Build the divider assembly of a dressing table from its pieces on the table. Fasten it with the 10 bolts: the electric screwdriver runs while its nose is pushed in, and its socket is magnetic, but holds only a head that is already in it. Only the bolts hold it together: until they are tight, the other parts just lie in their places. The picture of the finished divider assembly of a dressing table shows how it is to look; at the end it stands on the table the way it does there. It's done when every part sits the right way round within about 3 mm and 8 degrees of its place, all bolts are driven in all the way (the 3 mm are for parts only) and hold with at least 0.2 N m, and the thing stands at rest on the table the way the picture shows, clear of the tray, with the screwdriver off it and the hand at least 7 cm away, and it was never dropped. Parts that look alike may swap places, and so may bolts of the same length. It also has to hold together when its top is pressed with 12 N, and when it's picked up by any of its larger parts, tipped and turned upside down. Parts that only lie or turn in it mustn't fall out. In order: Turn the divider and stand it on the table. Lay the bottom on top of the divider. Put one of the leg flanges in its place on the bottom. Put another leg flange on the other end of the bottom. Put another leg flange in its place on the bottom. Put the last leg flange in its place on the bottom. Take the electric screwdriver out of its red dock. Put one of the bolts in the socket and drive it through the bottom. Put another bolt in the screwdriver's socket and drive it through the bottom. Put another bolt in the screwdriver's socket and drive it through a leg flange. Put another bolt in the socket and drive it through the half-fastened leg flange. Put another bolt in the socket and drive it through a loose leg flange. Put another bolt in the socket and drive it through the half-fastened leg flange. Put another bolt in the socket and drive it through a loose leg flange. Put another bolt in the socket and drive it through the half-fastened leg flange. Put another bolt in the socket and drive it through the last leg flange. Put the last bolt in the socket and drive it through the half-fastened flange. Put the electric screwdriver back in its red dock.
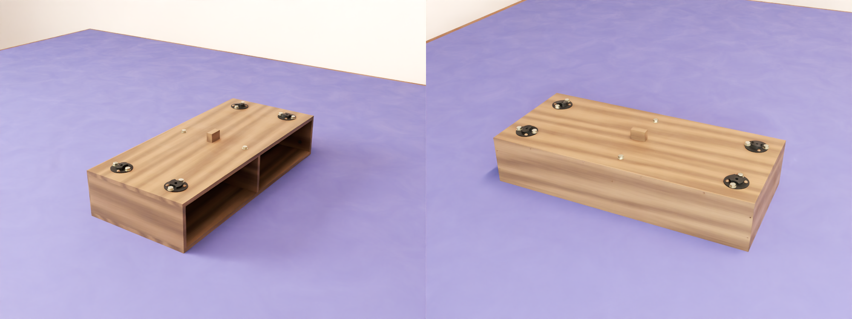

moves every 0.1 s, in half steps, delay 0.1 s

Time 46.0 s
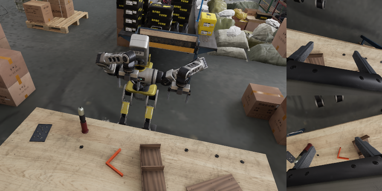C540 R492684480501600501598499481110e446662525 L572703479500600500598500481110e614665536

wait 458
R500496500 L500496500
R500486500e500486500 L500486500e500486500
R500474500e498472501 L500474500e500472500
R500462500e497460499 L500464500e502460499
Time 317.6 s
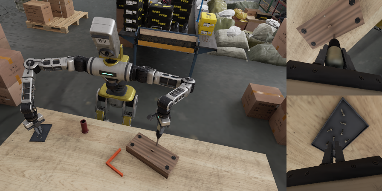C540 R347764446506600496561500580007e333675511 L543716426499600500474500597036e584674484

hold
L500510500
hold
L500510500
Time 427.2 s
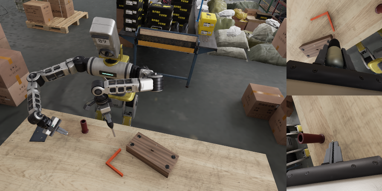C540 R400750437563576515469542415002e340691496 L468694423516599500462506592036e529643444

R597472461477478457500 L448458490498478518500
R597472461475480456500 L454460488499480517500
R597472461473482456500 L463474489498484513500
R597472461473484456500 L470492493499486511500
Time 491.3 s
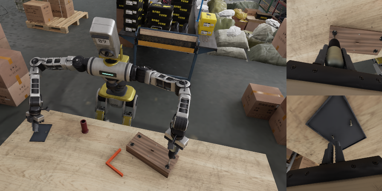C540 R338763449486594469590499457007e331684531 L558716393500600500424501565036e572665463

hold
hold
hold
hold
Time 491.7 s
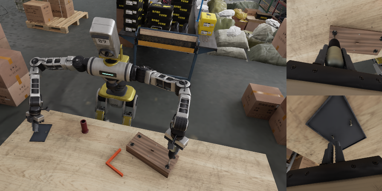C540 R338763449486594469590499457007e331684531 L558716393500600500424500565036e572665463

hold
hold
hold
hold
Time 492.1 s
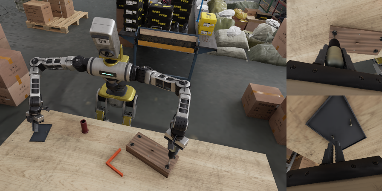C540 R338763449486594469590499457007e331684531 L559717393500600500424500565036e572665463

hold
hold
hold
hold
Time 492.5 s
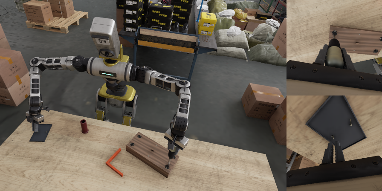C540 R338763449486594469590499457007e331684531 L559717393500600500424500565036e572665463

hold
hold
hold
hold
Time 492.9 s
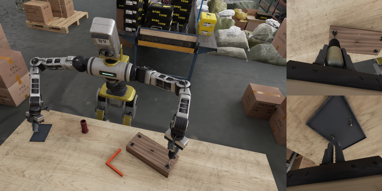C540 R338763449486594469590499457007e331684531 L559717393500600500424500565036e572665463

hold
hold
hold
hold
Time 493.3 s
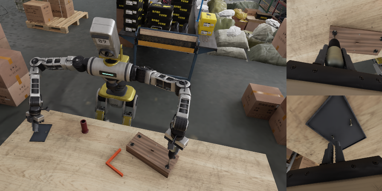C540 R338763449486594469590499457007e331684531 L559717393500600500424500565036e572665463

hold
hold
hold
hold
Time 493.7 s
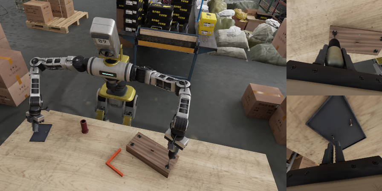C540 R338763449486594469590499457007e331684531 L559717393500600500424500565036e572665463

hold
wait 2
L500506500
L500504500
L500500500
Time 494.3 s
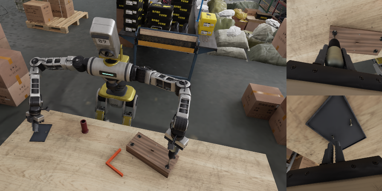C540 R338763449486594469590499457007e331684531 L559717393500600500424500565036e572665463

L500498500
hold
hold
hold
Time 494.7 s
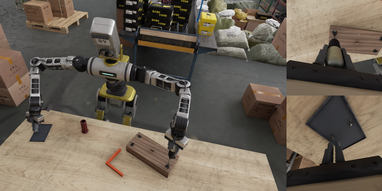C540 R338763449486594469590499457007e331684531 L559716393500600500424500565036e572665463

hold
hold
hold
hold
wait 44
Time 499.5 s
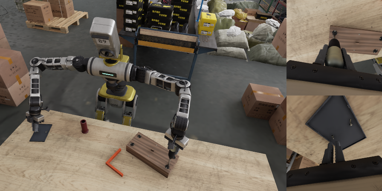C540 R338763449486594469590499457007e331684531 L559716393500600500424500565036e572665463

hold
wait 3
R500502500
R500514500e500498494 L497500503497500499500
R498528501500498500500 L490500508494500496500
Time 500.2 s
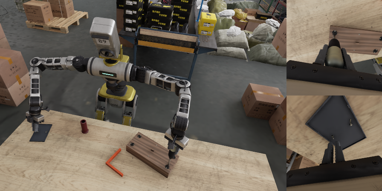C540 R338763449486594469590499457007e331684531 L559716393500600500424500565036e572665463

R497526499 L484502514490500491500
R500522500 L479504520487500485500
R500512500 L475506521484500484500
R500504500500500500493 L475506521484500484500
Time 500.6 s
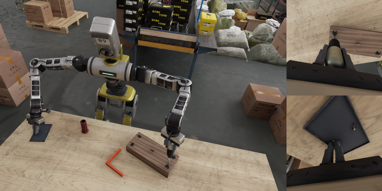C540 R338769449486594469590499457007e331685529 L555716396508599492425512565036e575665467

L475508521486500484500
L477508518487500485500
L480508517489500487500
L484506514492500488500
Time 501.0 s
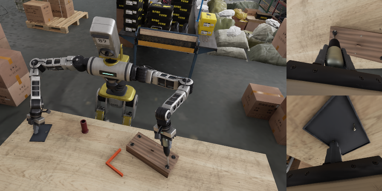C540 R338769449486594469590499457000e331685529 L550717400522596480427529562036e578666471

L489502510494500494500
R500500500 L494498506497500497500
R502482499 L496488501
R509460497501504496500 L498478501
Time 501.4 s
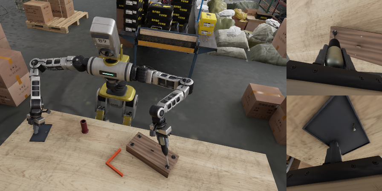C540 R338769449486594469590499457000e331685529 L548718402528593474429538560036e578667472

R540454488503510484500 L500462500
R575462479505514471500 L494452502
R595472470508518461500 L466450505503504501500
R604478469511522458500 L436456511508506504500
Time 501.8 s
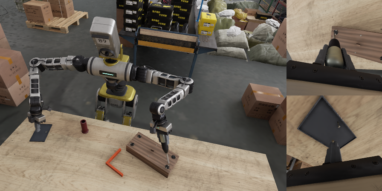C540 R347760446495596472587490452000e331684528 L547712403527593475429537560036e578665471

R606480469514522459500 L414462514508506506500
R606480469514522461500e511514444 L405470517509506508500e461464460
R606480469516522461500 L401472519509508508500
R606478469518520460500 L399470519509508508500
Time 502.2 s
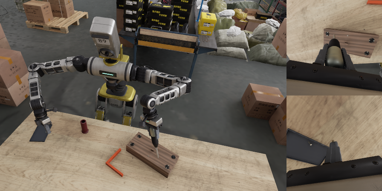C540 R370755440520596480572471436000e333688517 L530704405522595480431530566036e571659464

R604476469521520461500 L399470519509508508500
R604476469523520463500 L401470519509506508500
R604476471523520463500 L403470520509506508500e442468467
R605476473526518464500e531520441 L403470520509508508500
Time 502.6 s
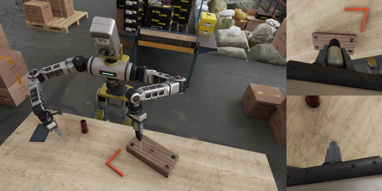C540 R393750433545589490551465421000e338693504 L509698409516598485433522571036e560653455

R605474473528516465500 L403468518507508508500
R604472471529516467500 L403468518507508508500
R604474469529516467500 L403470520507508508500
R604476469531514466500 L403470520507508508500
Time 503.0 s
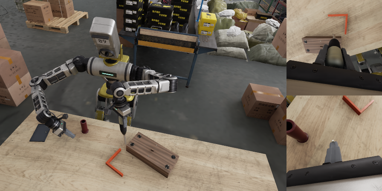C540 R416745427566575500532473409000e346698491 L487691413510599491436513576036e546647448

R604476469533512468500 L401470521509508508500e427478483
R602474470534510470500 L403472520510508509500
R593472475528508476500 L411478517507506508500
R583474485521506482500 L425490515504506507500
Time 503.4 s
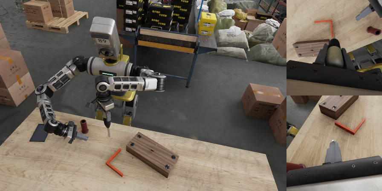C540 R438739420582556510519491402000e359703478 L466685418503600497441504580036e530643444

R563476493511504490500 L451506510502504506500
R540482501 L479520505
R520490502500500500500 L496516501
hold
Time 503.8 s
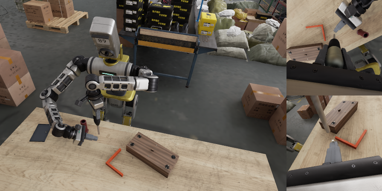C540 R452734419587547514515500401000e367705473 L455686420500600500443500582036e522644442

hold
hold
hold
hold
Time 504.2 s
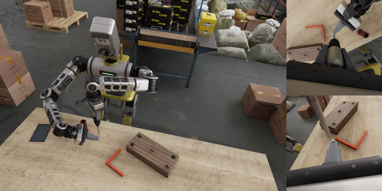C540 R453734419587547514516500401000e368705473 L455687420500600500443500582036e522644442

hold
hold
hold
L500498500
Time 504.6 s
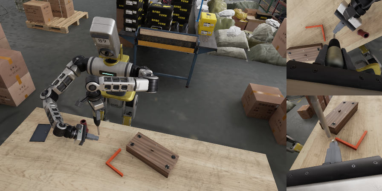C540 R453734419587547514516500401000e368705473 L455687420500600500443500582036e522644442

hold
R485498499
R463494496500500500514
R437498502492498507509
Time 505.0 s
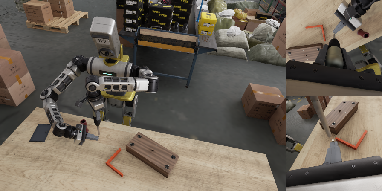C540 R452734419587547514516500401000e367705473 L455687420499600500443500582036e522644442

R420508512480496515500
R406518523472492522500e434474543
R400524529467490528500
R398526530466488530500
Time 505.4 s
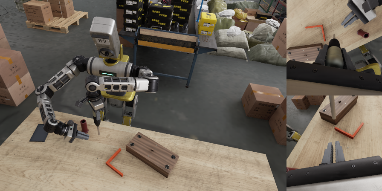C540 R435735421581557509519489402008e357701479 L455687420500600500443500582036e522644442

R398526530467486532500
R397526533467486534500
R397526533469484534500
R396526531472482535500
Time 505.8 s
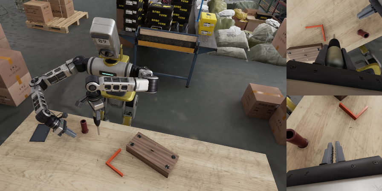C540 R413741427565576498533470410008e344696492 L455687420499600500443500582036e522644442

R396526531474482536500
R396524531477482537500
R395524533477480537500
R395524533479480539500
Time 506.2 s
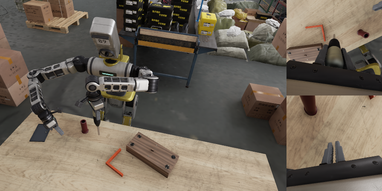C540 R390746434543589488553464423008e336691506 L455687420499600500443500582036e522644442

R394522531482480540500
R396520531484478539500
R397520533484478539500
R395518533486478541500
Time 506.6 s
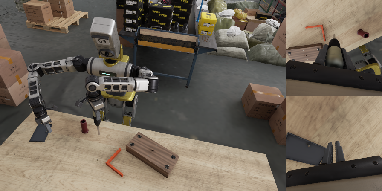C540 R367751441519596479573472438008e332687519 L455687420499600500443500582036e522644442

R397518533489478542500
R408526529492480539500
R422534524494484532500
R448538515496490520500
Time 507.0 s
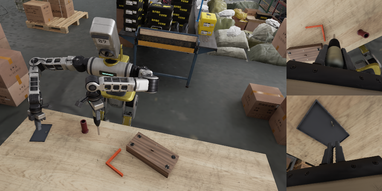C540 R345756447494596471588492453008e331683530 L455687420500600500443500582036e522644442

R477536506499496511500
R494524500
hold
hold
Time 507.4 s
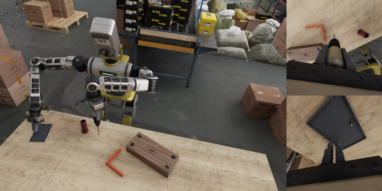C540 R338763449486594469591500458008e331684531 L455687420500600500443500582036e522644442

hold
hold
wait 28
R502486499499506498500
R504468501498514494500
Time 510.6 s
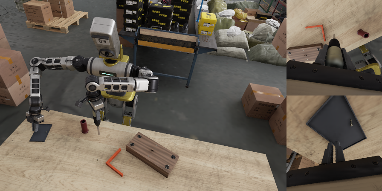C540 R338763449486594470590500457008e331684531 L455687420500600500443500582036e522644442

R507470502498530488500
R509486503501548483500
R512498504501560478500
R512500504499564479500e501496489
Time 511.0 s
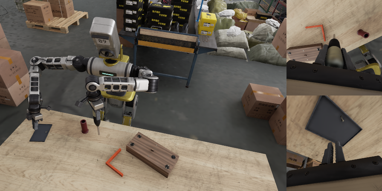C540 R340758450487595473575491434008e331683532 L455687420500600500443500582036e522644442

R512498504499566479500
R512498504500566481500
R514500504502566480500
R514500504502566480500
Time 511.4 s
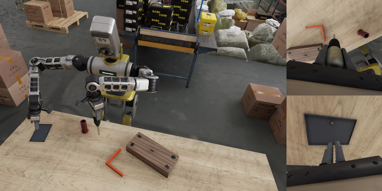C540 R343758451490597479532483407008e331683529 L455687420500600500443500582036e522643442

R513500506501566483500
R515500506501566485500
R514498504504568486500
R514498504504568486500
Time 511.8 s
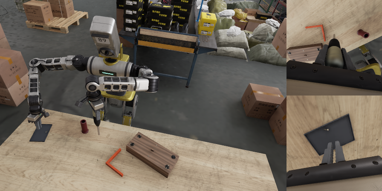C540 R346758452493599485481484403008e331684528 L455687420500600500443500582036e522643442

R513498506504568488500
R513498506504568488500e500500487
R514498504505568490500
R512498504506568492500
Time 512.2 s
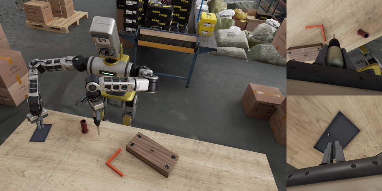C540 R349758453496600491435491425008e331685525 L455687420500600500443500582036e522644442

R512500504506568492500
R512500504506568492500
R515498506506568494500
R515498506509568495500
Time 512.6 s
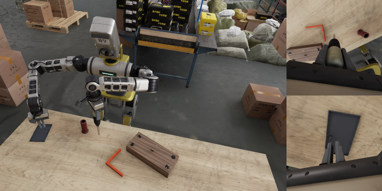C540 R351757454499600497406498467008e332686523 L455687420500600500443500582036e522644442

R514498504509568497500
R512500504508568497500
R512508504508564499500
R510520505508556499500
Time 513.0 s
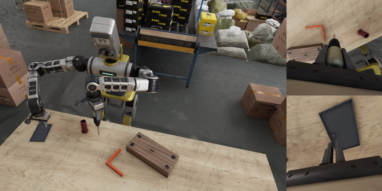C540 R354757455502600504401501517008e332688521 L455687420500600500443500582036e522644442

R507530502506536500500e502506489
R503534501502514499500
R500522500
R501510502500500500500
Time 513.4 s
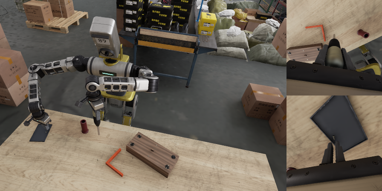C540 R356764455504600507408501538008e333689518 L455687420500600500443500582036e522644442

hold
hold
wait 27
R499502496498500501492
R493508485492500503500
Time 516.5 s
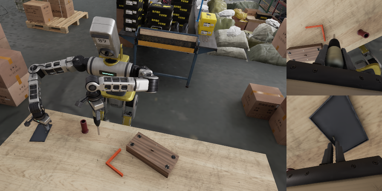C540 R356764455503600507408501538008e333690518 L455687420500600500443500582036e522644442

R491512480489500504500
R495514485491500505500
R497514492
R499512496498500501500
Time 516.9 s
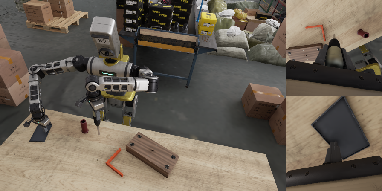C540 R354767452501600501408500538000e333691518 L455687420500600500443500582036e522644442

R500508500
hold
R497502499
R493502492
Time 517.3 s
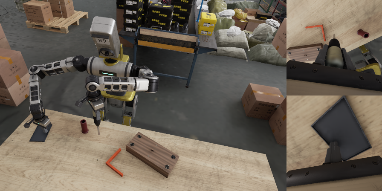C540 R354768451501600500408501538000e333691517 L455687420499600500443500582036e522644442

R489502487
R487502485 L500498500
R487502485
R486502484
